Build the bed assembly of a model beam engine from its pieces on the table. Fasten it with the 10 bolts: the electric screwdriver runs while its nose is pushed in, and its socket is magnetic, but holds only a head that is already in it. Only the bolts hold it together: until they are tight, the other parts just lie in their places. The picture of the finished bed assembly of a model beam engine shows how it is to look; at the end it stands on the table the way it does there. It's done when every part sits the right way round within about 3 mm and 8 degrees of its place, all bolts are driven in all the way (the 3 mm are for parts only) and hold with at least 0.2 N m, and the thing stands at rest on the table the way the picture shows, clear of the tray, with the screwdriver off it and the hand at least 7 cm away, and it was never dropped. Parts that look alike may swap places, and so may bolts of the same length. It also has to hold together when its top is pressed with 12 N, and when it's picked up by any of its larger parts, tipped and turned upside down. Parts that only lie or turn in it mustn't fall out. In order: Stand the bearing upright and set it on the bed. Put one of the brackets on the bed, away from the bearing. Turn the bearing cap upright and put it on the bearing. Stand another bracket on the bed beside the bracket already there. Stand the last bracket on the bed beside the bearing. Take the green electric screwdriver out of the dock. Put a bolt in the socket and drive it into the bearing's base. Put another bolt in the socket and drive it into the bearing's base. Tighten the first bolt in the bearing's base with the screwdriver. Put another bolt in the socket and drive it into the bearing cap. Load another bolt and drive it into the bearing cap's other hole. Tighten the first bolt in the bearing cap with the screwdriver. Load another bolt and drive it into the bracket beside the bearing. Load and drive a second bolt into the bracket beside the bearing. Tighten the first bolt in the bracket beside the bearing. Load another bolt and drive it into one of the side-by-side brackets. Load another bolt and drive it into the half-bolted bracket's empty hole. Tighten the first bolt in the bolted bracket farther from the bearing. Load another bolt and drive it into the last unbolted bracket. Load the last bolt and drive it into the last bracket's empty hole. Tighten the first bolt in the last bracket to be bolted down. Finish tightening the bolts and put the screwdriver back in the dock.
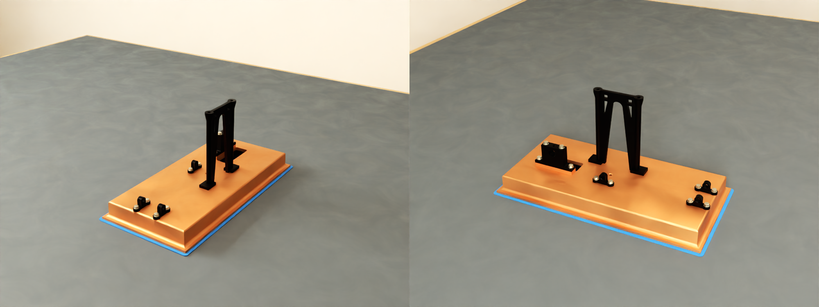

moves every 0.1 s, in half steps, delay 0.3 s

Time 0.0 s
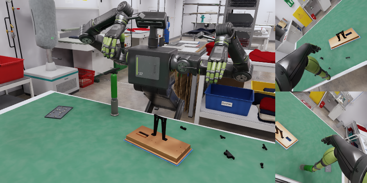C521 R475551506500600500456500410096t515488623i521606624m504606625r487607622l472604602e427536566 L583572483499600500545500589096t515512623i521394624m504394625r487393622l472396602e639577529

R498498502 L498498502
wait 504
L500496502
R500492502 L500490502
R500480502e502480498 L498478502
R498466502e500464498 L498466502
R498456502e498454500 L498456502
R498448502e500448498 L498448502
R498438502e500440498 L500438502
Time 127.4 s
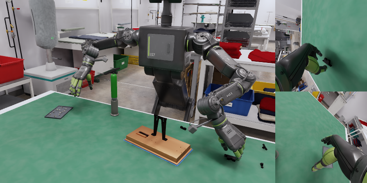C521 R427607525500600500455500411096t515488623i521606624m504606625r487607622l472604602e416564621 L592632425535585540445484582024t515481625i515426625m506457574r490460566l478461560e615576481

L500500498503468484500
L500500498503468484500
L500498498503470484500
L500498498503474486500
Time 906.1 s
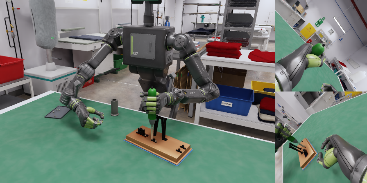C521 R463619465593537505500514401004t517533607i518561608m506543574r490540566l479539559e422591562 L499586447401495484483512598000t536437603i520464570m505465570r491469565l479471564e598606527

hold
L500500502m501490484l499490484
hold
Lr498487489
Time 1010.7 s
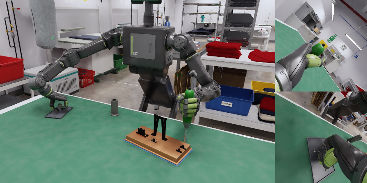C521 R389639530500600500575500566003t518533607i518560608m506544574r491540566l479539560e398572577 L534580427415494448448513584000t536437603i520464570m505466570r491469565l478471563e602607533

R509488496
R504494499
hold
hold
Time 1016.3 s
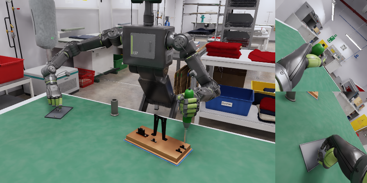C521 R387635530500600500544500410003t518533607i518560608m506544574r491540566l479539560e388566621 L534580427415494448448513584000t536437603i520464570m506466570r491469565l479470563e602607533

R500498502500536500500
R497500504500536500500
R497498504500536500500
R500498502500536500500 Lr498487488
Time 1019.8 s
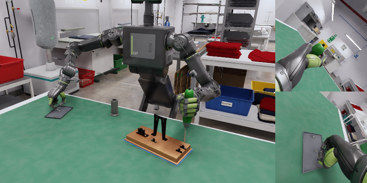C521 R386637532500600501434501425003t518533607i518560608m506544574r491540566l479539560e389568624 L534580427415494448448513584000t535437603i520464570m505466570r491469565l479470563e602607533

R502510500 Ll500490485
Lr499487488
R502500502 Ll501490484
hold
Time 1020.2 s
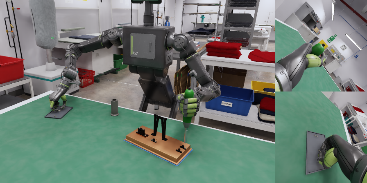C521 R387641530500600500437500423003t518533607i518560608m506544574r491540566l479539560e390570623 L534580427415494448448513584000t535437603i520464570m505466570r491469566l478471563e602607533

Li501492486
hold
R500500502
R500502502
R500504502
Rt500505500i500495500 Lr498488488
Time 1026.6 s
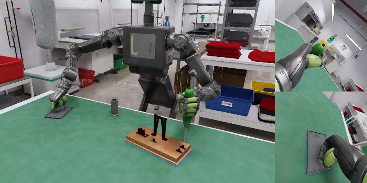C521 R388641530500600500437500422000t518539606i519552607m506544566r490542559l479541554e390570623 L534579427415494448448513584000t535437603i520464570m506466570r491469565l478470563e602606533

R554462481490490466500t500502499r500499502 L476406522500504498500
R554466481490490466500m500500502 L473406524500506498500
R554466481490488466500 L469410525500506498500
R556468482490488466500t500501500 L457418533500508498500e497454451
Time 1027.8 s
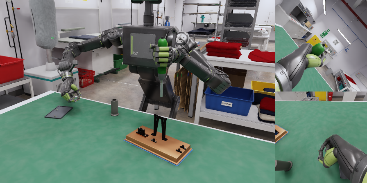C521 R422619517566574488463519409000t517538606i519552608m507544571r490540563l479539557e389569621 L506538449407494463462513592000t535437603i520464570m505466570r491469565l478470563e600587507

R551486477488490465500 L428498560500512498500i502492486
R551488477488490465500 L426496560500512498500e428512485
R551488479490490466500 L426494560500514500500
R551488479490490468500 L426494560500514500500i501492486e426506491
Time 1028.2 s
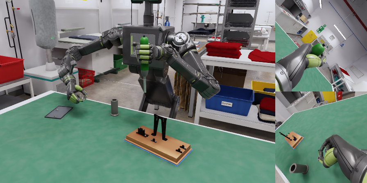C521 R435614511586550488476519405000t517538606i519552608m507544571r490540563l479539557e393579615 L487538464404494473473513595000t535437603i520464570m505466570r491469565l478470563e582594502

R553490477488492467500 L426496560500514498500m500488489
R551490477488492465500 L428498558500512498500
R551492477490490466500 L429502556500512498500e430504504
R551494475490490468500 L433506553500512498500
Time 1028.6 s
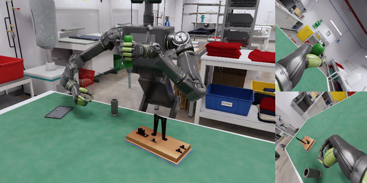C521 R445611506595529491486516402000t517538606i519552608m507544571r490540563l479539557e398588610 L472537476402494482481513597000t536437603i520464570m505466570r491469565l478471563e569596501

R551494475488490467500 L442506548500512498500
R551494477490492468500e553540457 L457506537500510498500
R549494478491492472500 L473504526
R538494483492494478500 L489502516500504500500
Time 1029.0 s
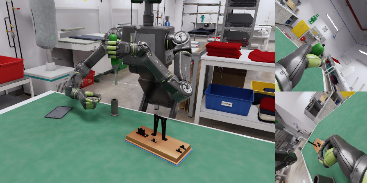C521 R457609500600499498498508400000t517539606i519552608m507544571r490540563l479539557e412603599 L454539490400494492491512599000t536437603i520464570m505465570r491469565l478470563e551598504

R527496487495496485500 Le501494494
R515498495498498491500 L502498500498500498500
L502496500
L502496502500500498500
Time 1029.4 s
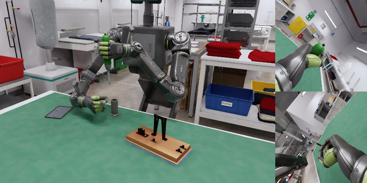C521 R465607496598481504504501400000t517539606i519552608m507544571r490540563l479539557e419608593 L449540495400494496495512599000t536437603i520464570m505465570r491469565l478470563e547599505

hold
hold
hold
R502498500 Lm500489488
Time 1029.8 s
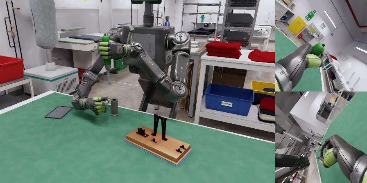C521 R467607495597477505505500400000t517539606i519552608m507544571r490540563l479539557e422609592 L449540495400494496495513599000t536437603i520464570m505465570r491469565l478470563e548598504

hold
hold
hold
hold
Li500492486
hold
hold
Li501492486
hold
Ll501490485
hold
hold
hold
Ll500490485
Lm500488489
Lr498488488
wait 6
R502498502500498500500
R502498500498492500500 L503508507500506498500
R502498498496484497500 L502522511500516498500
R504498499494478497500 L501538514500526500500
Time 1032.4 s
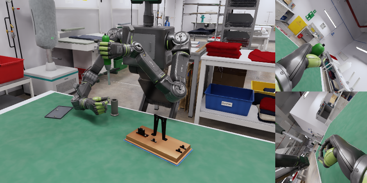C521 R467607495597477505506500400000t517539606i519552608m507544571r490540563l479539557e422609591 L449540495400494496495513599000t535437603i520464570m506465570r491469565l479470563e548598504

R504498499494478499500 L503548517500532500500
R504498499496480499500 L503546515498526498500e557500498
R502496500496482497500 L502534511498514498500l500491485
R502496502496488497500 L501522506
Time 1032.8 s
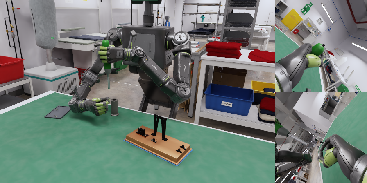C521 R467607495595476520520496402000t517539606i519552608m507544571r490540563l479539557e423607583 L449548498401494513512512598000t535437603i520464570m506465570r491469565l479470563e558601505

R502498502498494500500 L501514504m500489488r499487488
hold
hold
L500498500
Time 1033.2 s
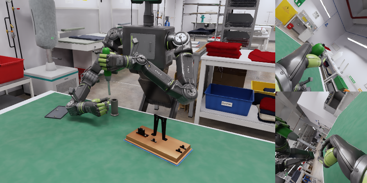C521 R467607495592475529529494404000t517539606i519552608m507544571r490540563l479539557e425605577 L449554499402494519518513597000t535437603i520464570m506465570r491469565l478470563e563602507

hold
Rt500502499 L502496502
Rt501504498i501496498m500500499r500501499l500501499
Rm500500497r500500497l501501498
hold
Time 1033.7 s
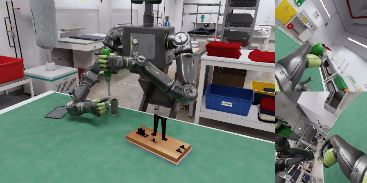C521 R467607495592476530529494405000t517539606i519552608m507544571r490540563l479539557e425604577 L449555499402494519518513597000t535437603i520464570m506466570r491469565l478470563e563603507

Rt500504498m500500497r500500497l501501498
Rm500500497r500500497l500500498 Li502492486
Rm500500497l500500498
Rr500501498l500500498 Lm499488489
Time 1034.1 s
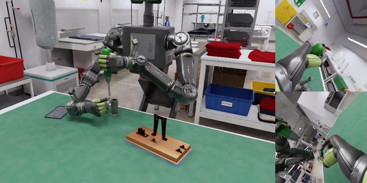C521 R467607495592476530529494404000t518539606i520551608m507544568r490541561l479540555e425604577 L449555499402494519518513597000t535437603i520464570m506466570r491469565l478470563e563603507

Rm500501498 Li501492486
Rl500501499
Rr499501499l500501499
Rr499501499
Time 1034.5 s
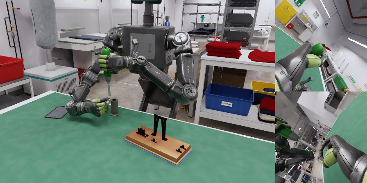C521 R467607495592476530529494404000t518539606i520551608m507545564r490542557l478541552e425604577 L449555499402494519518513597000t536437603i520464570m505465570r491469565l478470563e563603507

hold
Lm500489489
hold
hold
hold
Li501492486
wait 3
Lr498487489
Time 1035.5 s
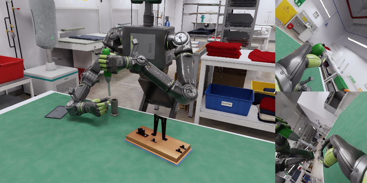C521 R467607495592476530529494404000t518539606i520551608m507545564r490542557l478541552e425604577 L449555499402494519518513597000t536437603i520464570m505466570r491469565l478470563e563603507

Rt501504498
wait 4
Lm500489488
Lr499488488l500490484
R502496502
R502492502
R502488502
R502484502
R502484502
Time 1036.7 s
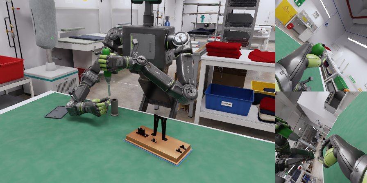C521 R467607495592476530529494404000t518539606i520551608m507545564r490542557l478541552e425604577 L449555499402494519518513597000t536437603i520464570m505466570r491469565l478471563e563603507

R502488502
hold
R502494500 Lm500488489
hold
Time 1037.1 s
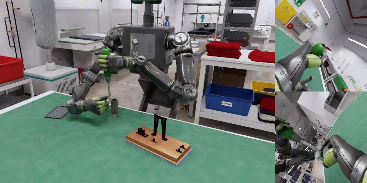C521 R467604495592476530529494404000t518539606i520551608m507545564r490542557l478541552e424604578 L449555499402494519518513597000t536437603i520464570m505466570r491469565l478471563e563603507

hold
hold
R502498502
R502502502 Li500492486
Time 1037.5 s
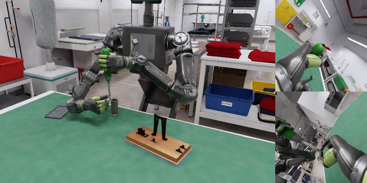C521 R467604495592476530529494404000t518539606i520551608m507545564r490542557l478541552e423604578 L449555499402495519519513597000t536437603i520464570m506466570r491469565l478471563e563602507

R500506502
R500508502
R502508502 Li501492486
R502506502i501496497
hold
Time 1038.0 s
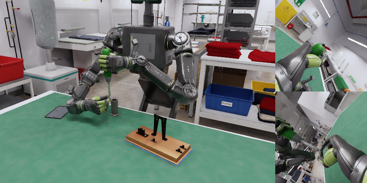C521 R467605495592475530529494404000t518539606i520551608m507545564r490542557l478541552e424604577 L449555499402494519518513597000t535437603i519464570m506466570r491469565l478470563e563603507

R502500500
hold
hold
hold
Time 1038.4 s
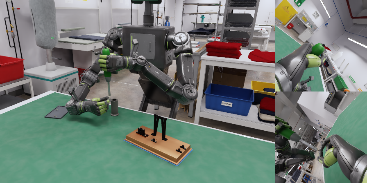C521 R467606495592476530529494404000t518539606i520551608m507545564r490542557l478541552e424604577 L449555499402494519518513597000t535437603i520464570m506466570r491469565l478471563e563603507

hold
hold
hold
hold
Ll501490485
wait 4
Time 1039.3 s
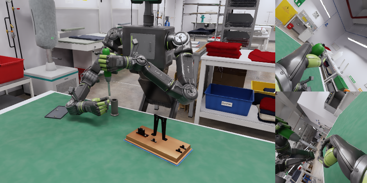C521 R467606495592476530529494404000t518539607i520551608m507545564r490542557l478541552e424604577 L449555499402494519518513597000t535437603i520464570m506466570r491469565l478471563e563603507

Li501492486
Ll500490485
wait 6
Lm500489488
hold
hold
hold
hold
hold
Ll499491485
hold
hold
hold
Ll500490485
hold
Lm499488489
hold
Ll501490485
hold
hold
Lm500489489
Rt501505498
hold
hold
Li502492486
hold
hold
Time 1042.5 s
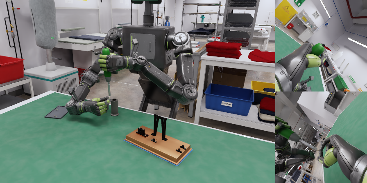C521 R467606495592476530529494404000t518539607i520551608m507545564r490542557l478541552e425604577 L449555499402494519518513597000t535437603i520464570m505466570r491469565l479470563e563603507

Li501492486
hold
hold
hold
Ll500491484
hold
hold
Lm500489489r498487489
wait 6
Li501492486
hold
Ll500490485
Lm500489488r499488488
hold
hold
hold
Ri500496498
hold
hold
hold
hold
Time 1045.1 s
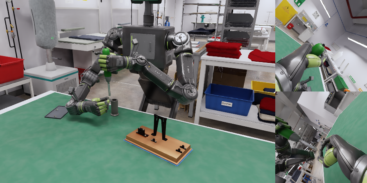C521 R467606495592476530529494404000t518539607i520552608m507545564r490542557l478541552e425604577 L449555499402494519518513597000t536437603i520464570m506466570r491469565l478470563e563603507

hold
Lm500488489
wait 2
R500498502t501504498i500497498 Li500492486
Rt500501499i500499499
R502498502t500499500i500501500
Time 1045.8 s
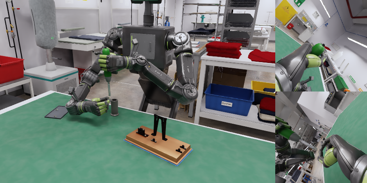C521 R467606495592476530529494404000t518539607i520551608m507545564r490542557l478541552e425604577 L449555499402494519518513597000t536437603i520464570m506466570r491469565l478470563e563602507

Rt500497500i500503500
Rt500495500i500505500 Li501492486
Rt500493501i499509500m500499504r500499504l500498502
Rt500496500m500500506l501498503
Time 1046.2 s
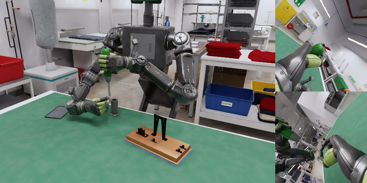C521 R467606495592476530529494404000t518538607i520552608m507545564r490542557l478541552e424604577 L449555499402494519518513597000t535437603i519464570m506465570r491469565l478470563e563603507

Ri499505500m500500506l501498506
R500500500t499500499m500500506r500498504
R489506494500502502500i499500500m500499505
R481512484501502504500r500499503l500500502 Ll501490484
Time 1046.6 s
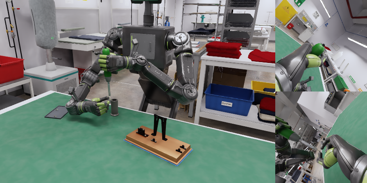C521 R467606495592476530529494404005t518533607i519561608m507544569r490541560l479539555e424604577 L449555499402494519518513597000t535437603i520464570m506465570r491469565l478470563e563603507

R501514464501504514500r500500502
R529514442501508527500r500500502l500500501 L502496500
R545514433502510531500r500500502l500500501 L516494491500498500500
R551514432504510533500 L533492477500494500500e528488489
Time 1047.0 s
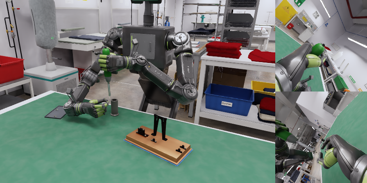C521 R466609491594480528527496404004t517533606i518561608m507543574r490540564l479539559e425602572 L449555499402494519518513597000t535437603i520464570m506466570r491469565l479470563e563603507

R553512432504510533500r500501501 L549490464498488498500
R551510434502512533500 L562488452498484498500
R552510436502512533500 L569490447500482498500l500490485e559486499
R552512438502512533500 L573492446500480500500
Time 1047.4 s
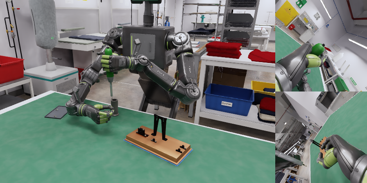C521 R476614475598503521521505402004t517533606i518561608m507543574r490540566l479539560e429597562 L455554494401494514513513598000t535437603i520464570m506465570r491469565l479470563e569601506

R547510442502510531500 L575494445498480500500e566484506
R540508446503510527500 L575498445498482498500
R532506459502508521500e527464462 L573496444500482498500i501492486
R523504476501506514500 L572494442500480500500
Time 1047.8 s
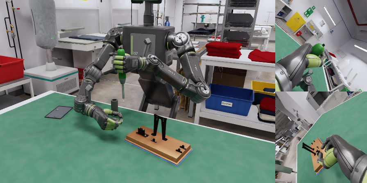C521 R487617460596526514511511401004t517533606i518561608m507543574r490540566l479539560e436590552 L471553480400494500499512599000t535437603i520464570m506465570r491469565l479470563e582599507

R508500489 L574494442498480500500e555476512
L575496445500480498500
L575498445500480498500
L573498444500480498500e546478516
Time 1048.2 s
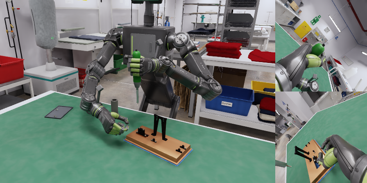C521 R492619453593536510506513401004t517533606i518561608m507543574r490540566l479539560e440585547 L485553468401493487487512598000t535437603i520464570m506465570r491469565l479470563e592596509

R499498504 L571498444500480498500
L569498445498480498500e534480514
L567506447498480500500m499489488
L566516449500482500500e511514528
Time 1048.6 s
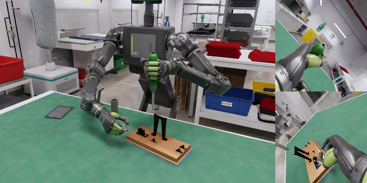C521 R492619453593536510505513401004t517533606i518561608m507543574r490540566l479539560e440584546 L504553452404494471470512595000t535437603i520464570m506465570r491469565l479470563e606590514

L562534452502482498500l499491485
L557550456500484498500
L548564462500486500500
L543572467500488500500e471556546
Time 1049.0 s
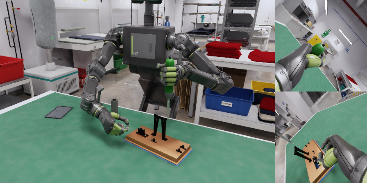C521 R492619453593536510505513401004t517533606i518561608m507543574r490540566l479539560e440584546 L519557439409494458458512590000t535437603i520464570m505466570r491469565l478470563e610592520

L533572476500490498500l500490485
L526566482500492498500i502492486
L514550490l501490485
L505536497m500488489
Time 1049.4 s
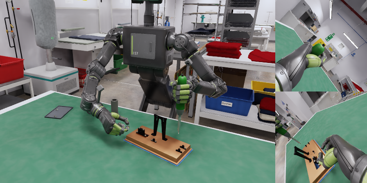C521 R492619453593536510505513401004t517533606i518561608m507543574r490540566l479539560e440584546 L528571431413493451450513586000t535437603i520464570m505466570r491469565l478471563e607601528

L500516502
L499502504
hold
Li501492486
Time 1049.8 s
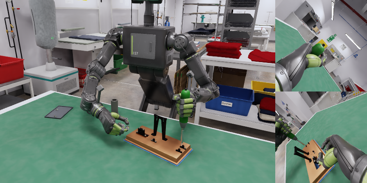C521 R492619453593536510505513401004t517533606i518561608m507543574r490540566l479539560e440584546 L531583429414493449448513585000t536437603i520464570m505466570r491469565l479470563e600609535

hold
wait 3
Lm500489489
hold
hold
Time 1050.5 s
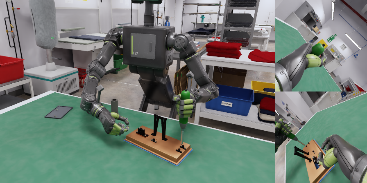C521 R492619453593536510505513401004t517533606i518561608m507543574r490540566l479539560e440584546 L531582429414493449448513585000t536437603i520464570m505466570r491469565l479470563e600609535

hold
Lr498487489
hold
R499496504500500502500
Li501492486
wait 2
